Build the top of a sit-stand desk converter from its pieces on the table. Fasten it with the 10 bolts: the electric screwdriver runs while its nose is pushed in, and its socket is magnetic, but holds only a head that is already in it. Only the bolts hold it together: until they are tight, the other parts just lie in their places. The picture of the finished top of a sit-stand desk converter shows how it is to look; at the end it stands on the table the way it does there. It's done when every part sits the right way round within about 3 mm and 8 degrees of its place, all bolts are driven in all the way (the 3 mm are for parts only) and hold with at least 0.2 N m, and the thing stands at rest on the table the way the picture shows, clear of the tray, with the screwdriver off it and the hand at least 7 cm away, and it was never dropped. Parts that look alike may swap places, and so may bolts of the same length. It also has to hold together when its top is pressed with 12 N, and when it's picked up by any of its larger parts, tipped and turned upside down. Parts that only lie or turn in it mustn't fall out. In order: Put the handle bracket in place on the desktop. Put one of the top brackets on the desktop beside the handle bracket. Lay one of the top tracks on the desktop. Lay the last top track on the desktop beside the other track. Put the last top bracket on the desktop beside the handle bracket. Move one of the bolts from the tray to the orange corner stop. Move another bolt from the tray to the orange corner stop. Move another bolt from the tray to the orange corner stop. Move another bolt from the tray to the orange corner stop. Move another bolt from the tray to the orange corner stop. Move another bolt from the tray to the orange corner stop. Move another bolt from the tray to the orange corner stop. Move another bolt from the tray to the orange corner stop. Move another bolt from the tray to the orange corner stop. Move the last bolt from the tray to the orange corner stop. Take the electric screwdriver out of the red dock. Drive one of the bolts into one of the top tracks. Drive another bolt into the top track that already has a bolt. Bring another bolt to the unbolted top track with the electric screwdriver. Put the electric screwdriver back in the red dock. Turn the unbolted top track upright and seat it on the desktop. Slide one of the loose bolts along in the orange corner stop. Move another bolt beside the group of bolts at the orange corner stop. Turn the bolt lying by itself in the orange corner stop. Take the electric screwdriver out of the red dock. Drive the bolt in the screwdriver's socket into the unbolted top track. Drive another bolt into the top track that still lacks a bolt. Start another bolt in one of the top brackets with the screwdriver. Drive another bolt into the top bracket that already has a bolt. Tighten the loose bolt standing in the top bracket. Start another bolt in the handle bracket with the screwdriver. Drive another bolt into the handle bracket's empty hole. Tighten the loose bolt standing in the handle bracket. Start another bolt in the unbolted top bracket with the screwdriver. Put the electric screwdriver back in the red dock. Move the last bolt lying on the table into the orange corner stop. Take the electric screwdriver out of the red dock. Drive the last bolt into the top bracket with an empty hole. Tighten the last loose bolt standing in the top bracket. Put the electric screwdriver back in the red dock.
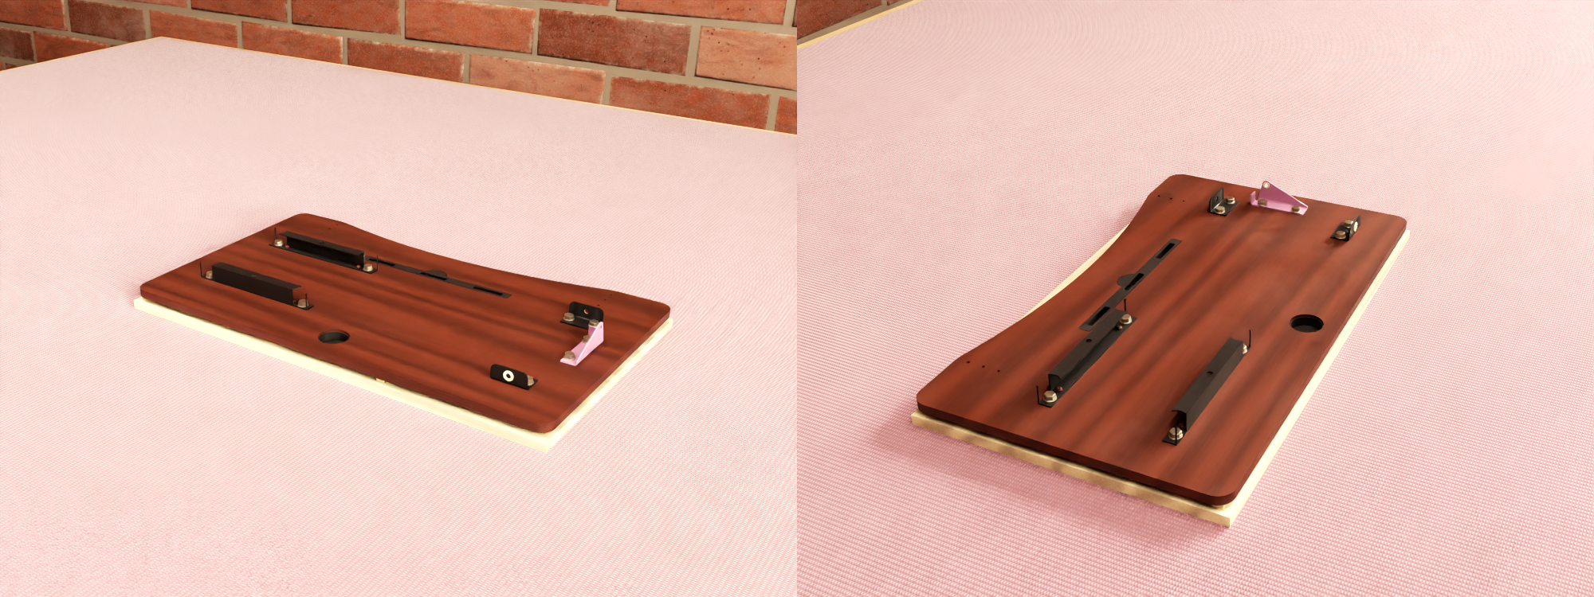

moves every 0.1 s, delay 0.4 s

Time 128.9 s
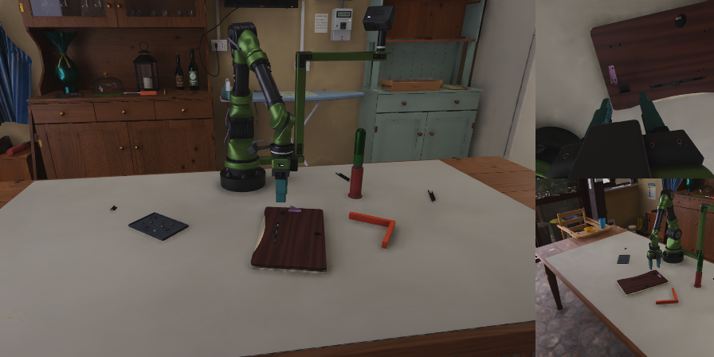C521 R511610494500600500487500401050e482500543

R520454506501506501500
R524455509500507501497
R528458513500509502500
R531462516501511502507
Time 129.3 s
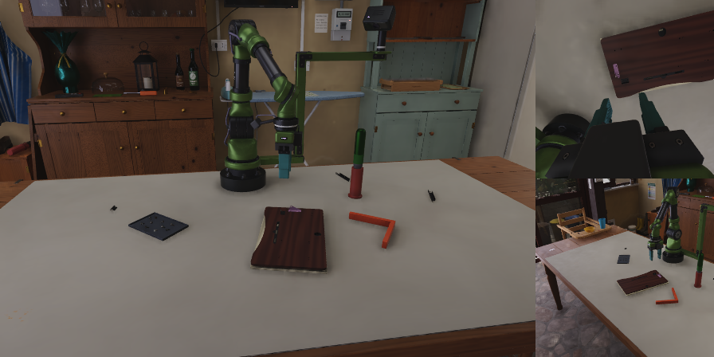C521 R514591494499600499484499401050e481497555

R534469520501512502500
R537474523501513502500
R538479527501513502500
R537484530502513501500
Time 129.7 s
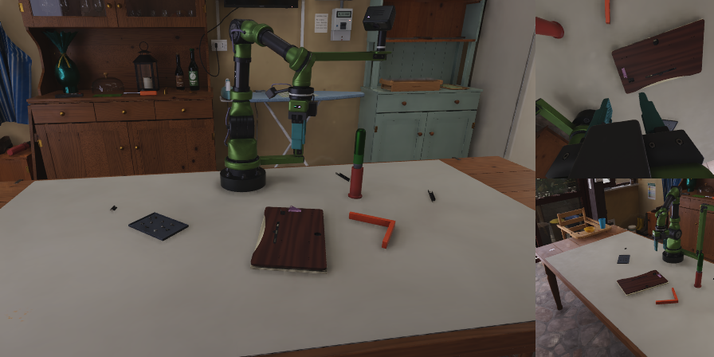C521 R524571498497600499473499404050e482497561

R536489532502514501500
R536494535501514502500
R534499539501514502500
R531503542502514501500
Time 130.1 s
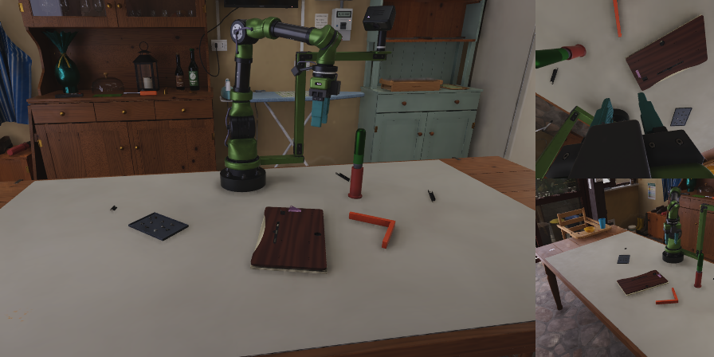C521 R540559508495600502455499410047e484497558

R527507543502513501500
R524511544502513501500
R521516545502513501500
R518520545501512501500
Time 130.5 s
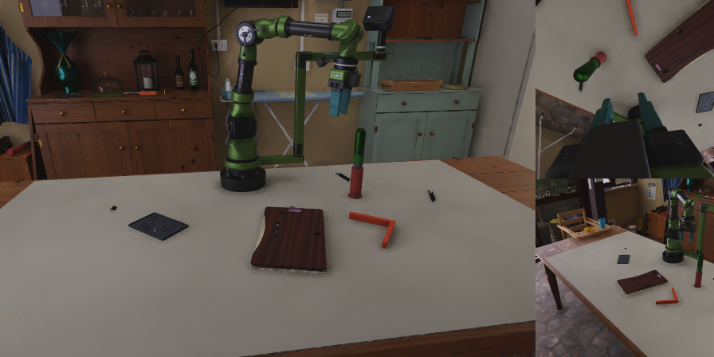C521 R556556523493600505438499422047e488498552

R515524543501512500500
R513528541502511500500
R510533538502510500500
R507537535502509500500
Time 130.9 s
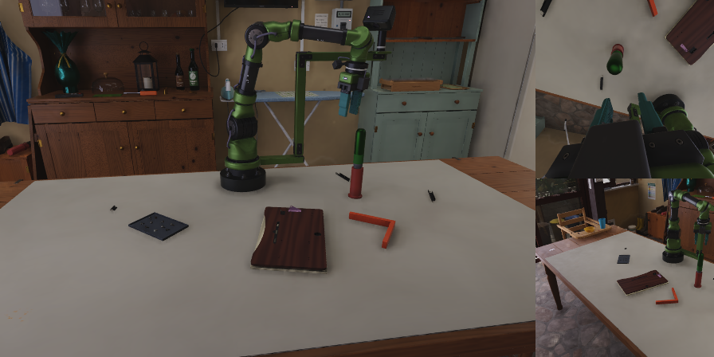C521 R567561543492599509423500436047e495500549

R505540531502508500500
R503543528501508500500
R502546523501507500500
R501547518501505500500
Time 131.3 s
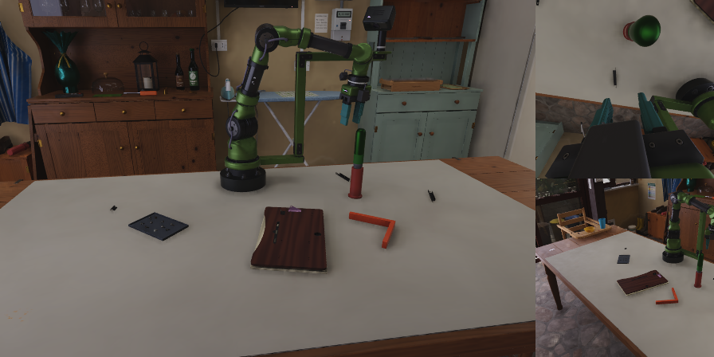C521 R573573561493599512414500449047e501502548

R500548513501503500500
R499548510501502500500e524515492
R500543506500502499500
R501536504500501499500
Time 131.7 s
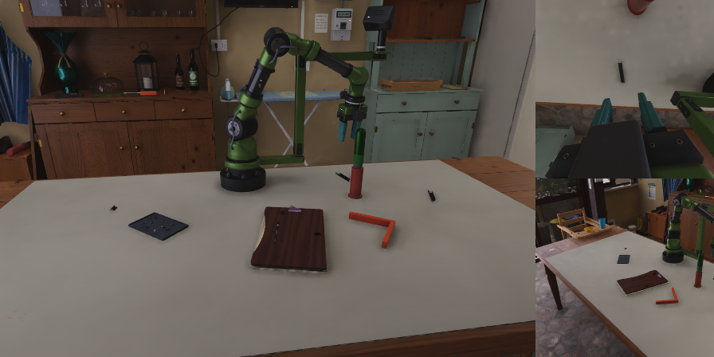C521 R575592574494599515409500460047e509505547

R501527501
R500519500
R500510499
R500503500
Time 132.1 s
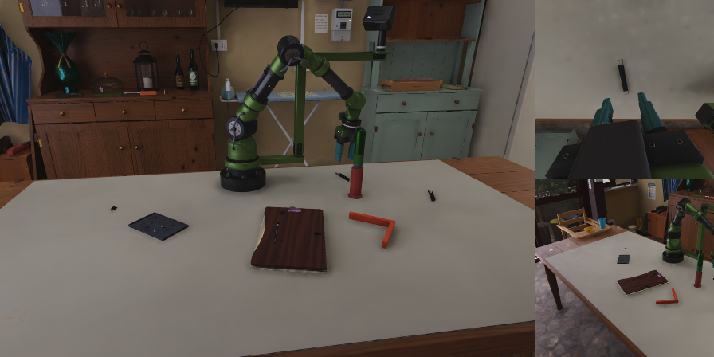C521 R575610579494598516407500463047e519511545

hold
hold
hold
hold
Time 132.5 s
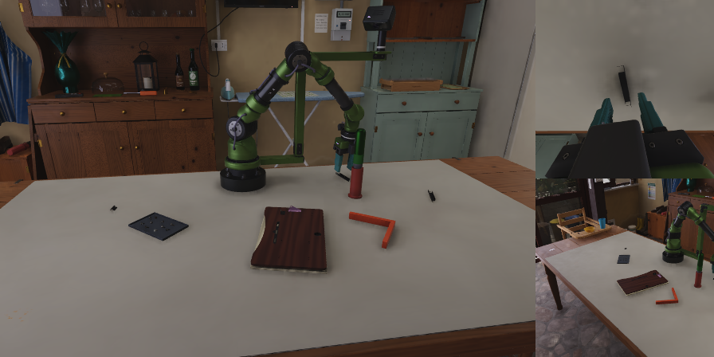C521 R575621579494598516407501464047e524515544

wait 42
R500501500500500500474
R498505500
R497509500500501500500
R498509500
R499507500
R499506500
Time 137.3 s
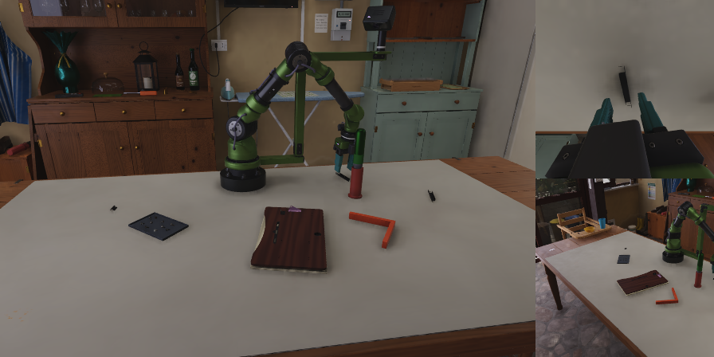C521 R575622579495598516407501463047e524515544

R500506500
R500506500
R500505500
hold
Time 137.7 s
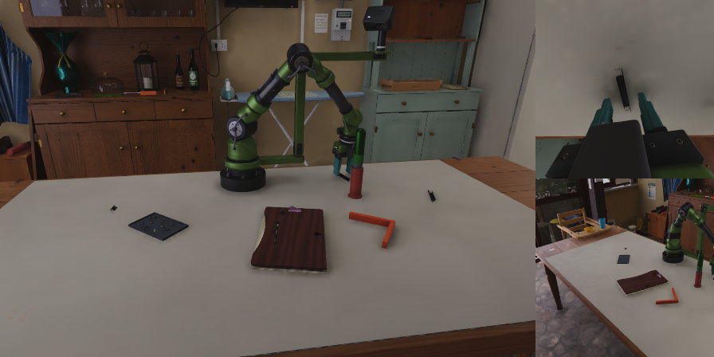C521 R574625579495598517407501464046e526516544

R500501500500500500488
hold
hold
hold
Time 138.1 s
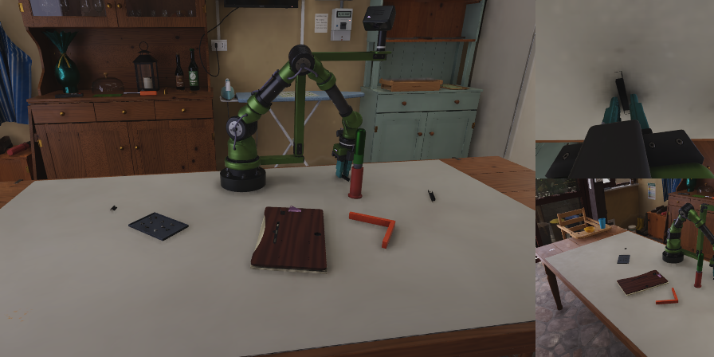C521 R574628579495598517407501464021e527517544

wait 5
Re499494515
hold
hold
hold
hold
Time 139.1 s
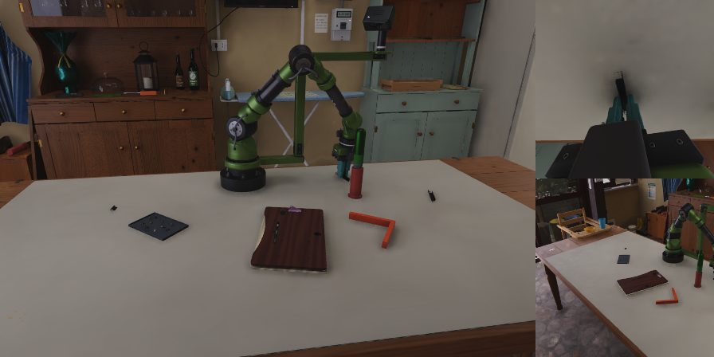C521 R574628579495598517407501464011e527517544

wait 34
R500499500
R500496500
R500491500e495497497
R500484499e492495493
R500478499e489493492
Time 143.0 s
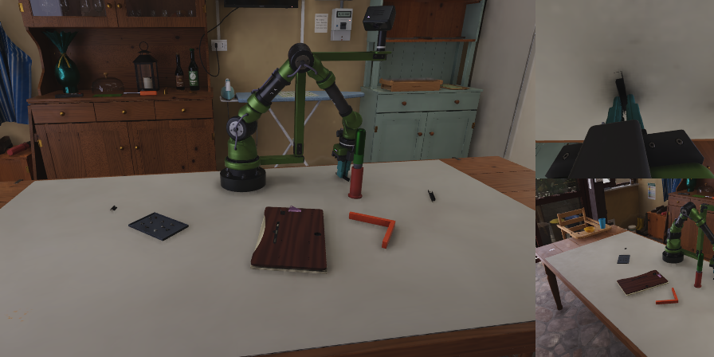C521 R574628579495598517407501464011e527516547

R502470499
R502462498500501500500
R502455495
R502452493500502501500
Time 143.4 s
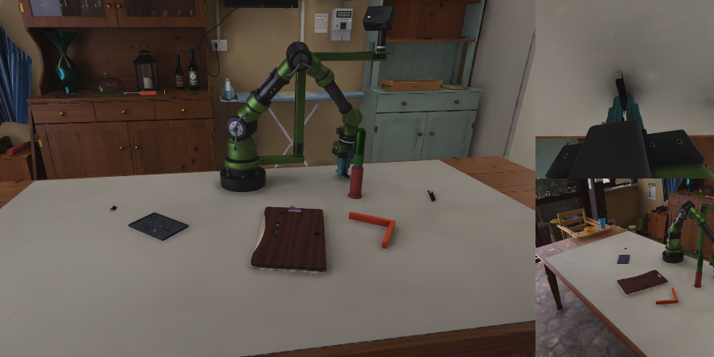C521 R574624579495598516407501464011e525515546

R503451490500503501500
R503451487500504500500
R504453481500505500500
R506456476500506501500
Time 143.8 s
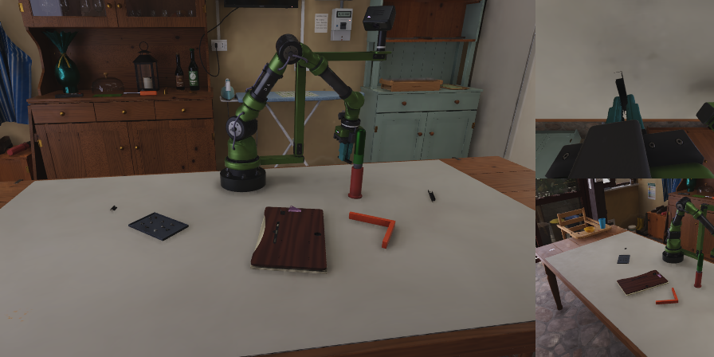C521 R575607578495599516406501465011e516509546

R508459471500508501500
R510462467500509500500
R512468462500510500500
R513475457500511500500
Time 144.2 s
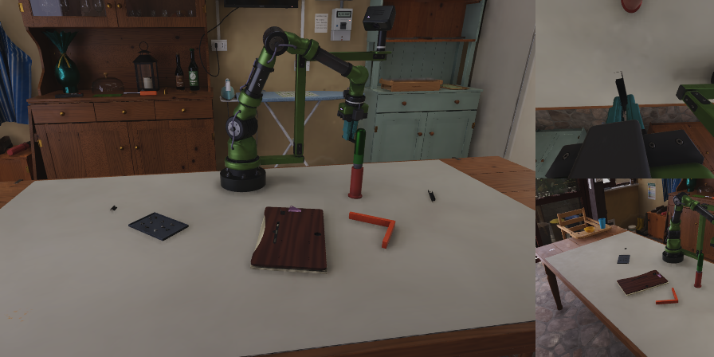C521 R576586572496599516404501471011e506503549

R515483453500512500500
R516491451500513500500
R516500451500513500500
R516508452500513500500
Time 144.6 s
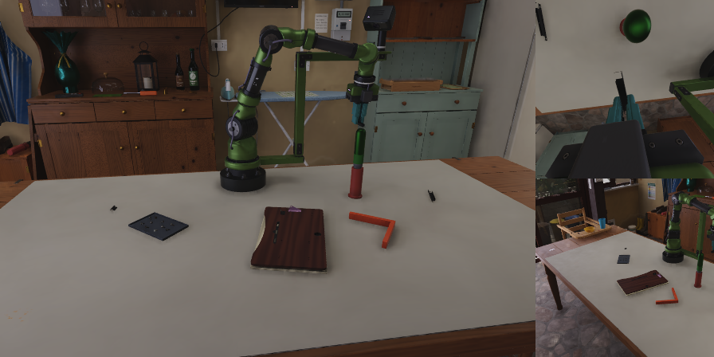C521 R580569557498599517401501484011e504503548

R515518455499512500500e516517477
R513526458499511500500
R511532463500510500500
R510538468500509500500
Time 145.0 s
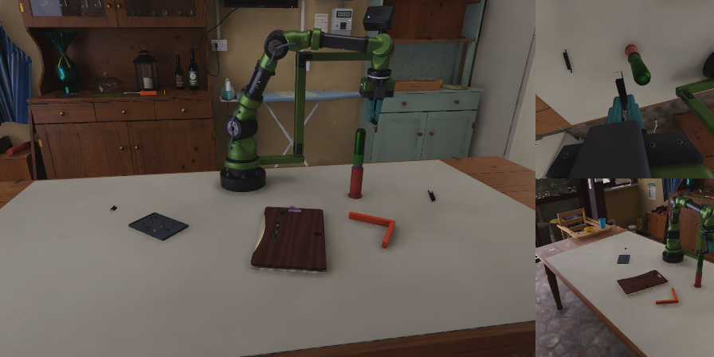C521 R586564536501598517400501503011e509507540

R509542473499507500500
R507545477499506499500
R506547481500505499500
R504549485500504500500
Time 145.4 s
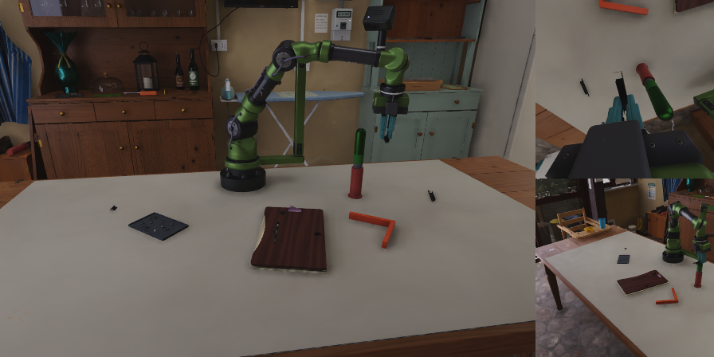C521 R592575517504598517402500520011e516515531

R503549490500503500500
R503548494
R502544497
R500537499
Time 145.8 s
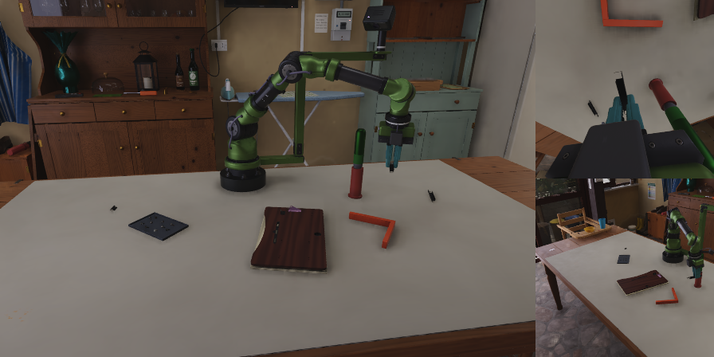C521 R595595507505599516404500530011e520523524

R500527499
R500519500e501508494
R500510500
R500502500500501500500
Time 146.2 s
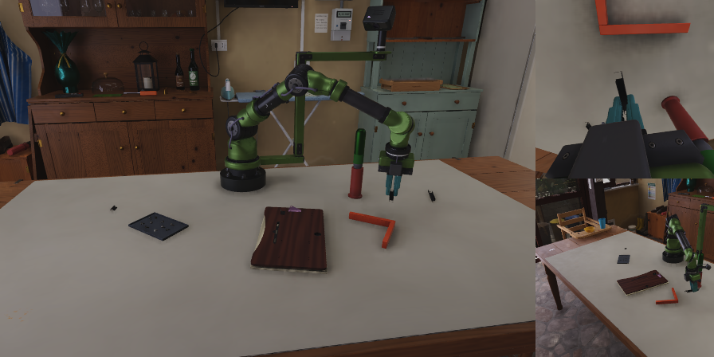C521 R596616504506598517405500532011e525531519

hold
hold
hold
hold
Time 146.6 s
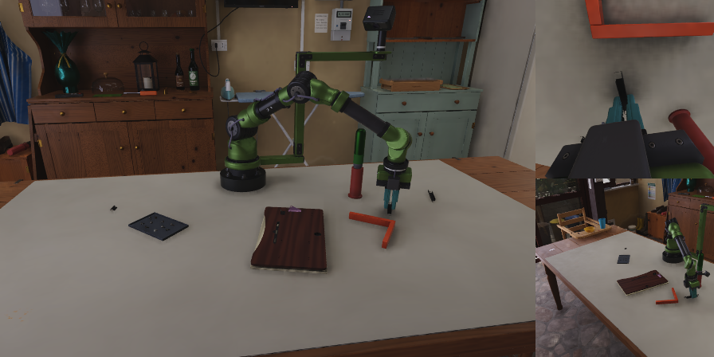C521 R596625504506598516405500532011e526535517

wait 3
R500503500
R500508500
R500509500
R500507500
hold
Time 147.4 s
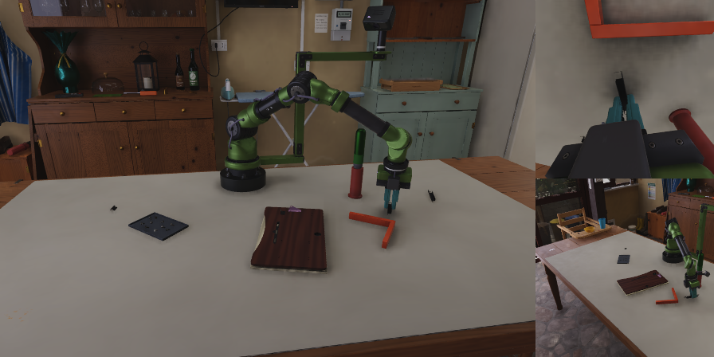C521 R596625504506598516406500533011e526535517

hold
hold
hold
Re502498504
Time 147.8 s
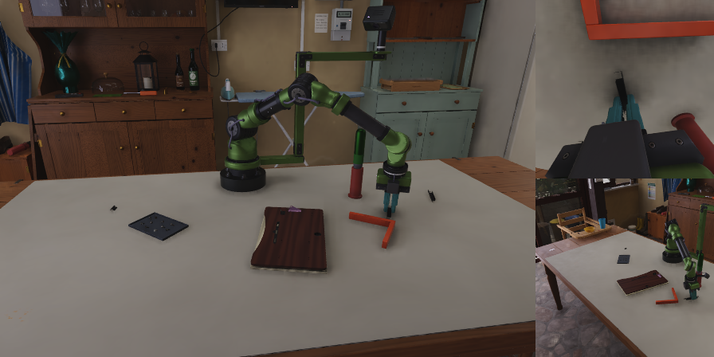C521 R596628504506598516406500533011e527536516

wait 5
R500500500500500500510
hold
hold
hold
hold
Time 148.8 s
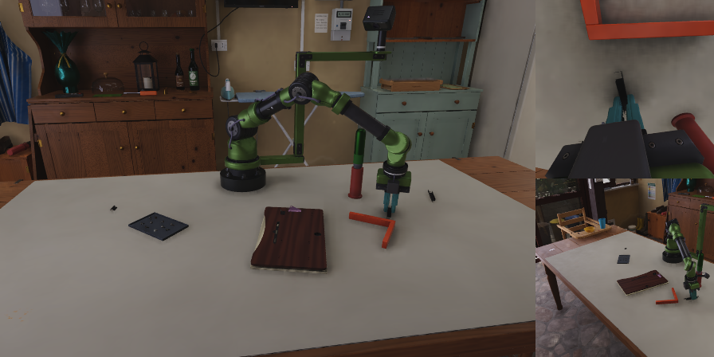C521 R596628504506598516406500533011e527536517

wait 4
Re503497506
hold
R500499500
R500495500
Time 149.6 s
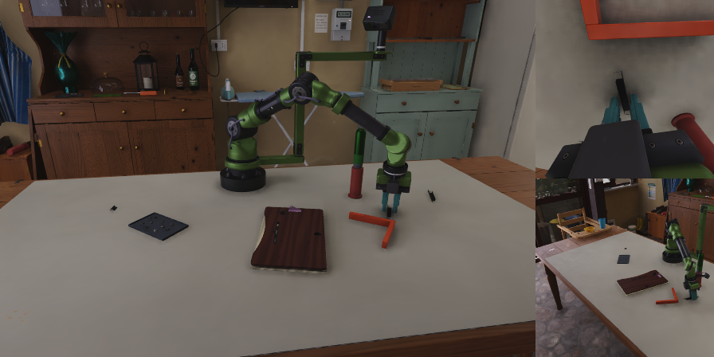C521 R596628504506598516406500533021e527536517

R500490500
R500489500499501500500
R500491500499504500500
R500495500498508501500
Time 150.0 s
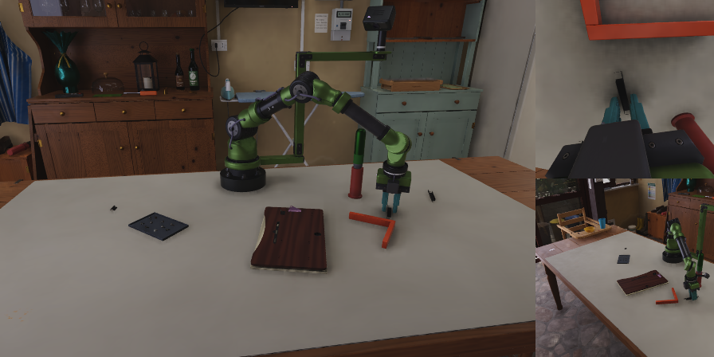C521 R596627504506598516406500533021e528535519

R500498499498511501540
R501499499497514501540
R501500499497516502540
R501500499497517502540
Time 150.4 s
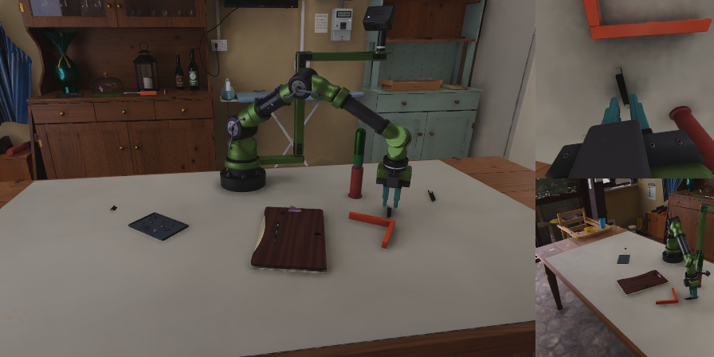C521 R596623503507599515407501537021e527532520

R501499499496518502540
R500499499496518503533
R500499499497517503500
R501499498498517503500
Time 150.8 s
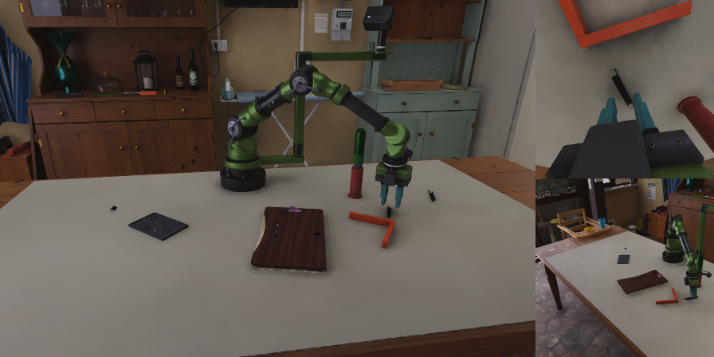C521 R596623503507599509418500557039e528530523

R501499499498517503500
R501500500498517504500
R501499499498517504500
R500499498498517504500
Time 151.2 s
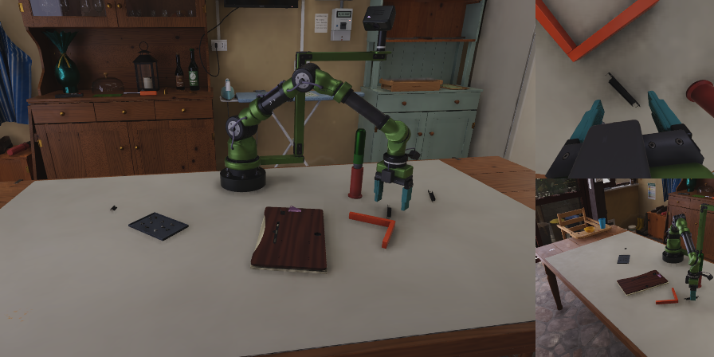C521 R597622502504600503436501577080e530529528

R501499498498517503500
R501499499498517504500
R501499499499518504500
R501500498499518504500
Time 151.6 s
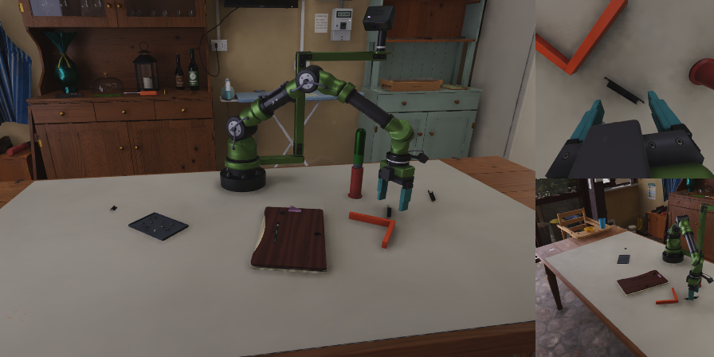C521 R597622502499600499458500591080e533530531

R500500498499517504500e505509497
R500500499500517504500
R501499499500517504500
R501499499500516504500
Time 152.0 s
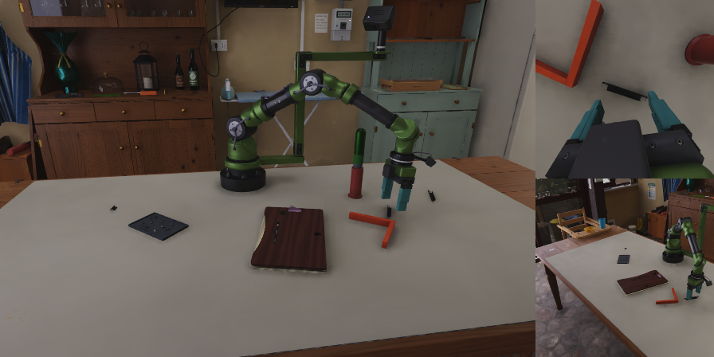C521 R597621501493600498484500599080e537533533

R500499499500516504500
R500500499501514503500
R500500500501511502500
R500500499500508502500
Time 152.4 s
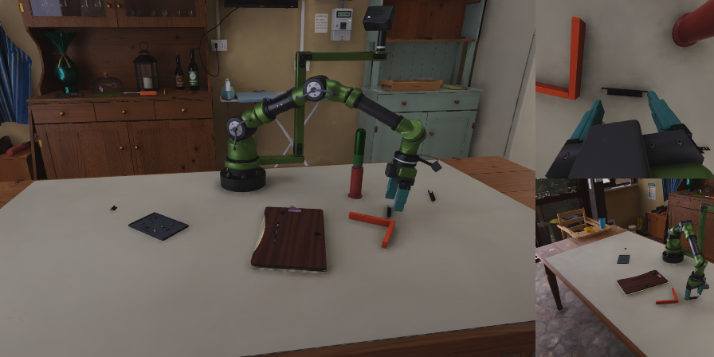C521 R597621501487599501510501599080e539537533

R501499500500505501500
R500500500
hold
hold
